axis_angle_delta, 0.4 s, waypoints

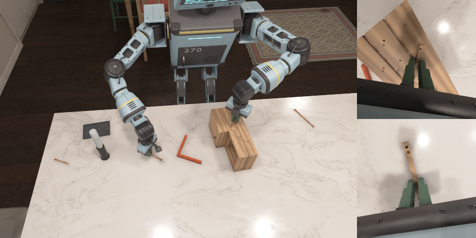R 574 -323 13, 1 0 -100, 83 -55 1, 10. L 506 118 162, 0 0 -100, 63 78 0, 9. Base. Camera 1225 -214 1166, -60 4 -80, 8 100 -1

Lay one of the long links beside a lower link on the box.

right position: 0.0 0.0 0.1; gripper: 0.7
left position: 0.0 0.1 -0.1; rotation: -0.23 0.93 -0.27 0.1; gripper: 2.2
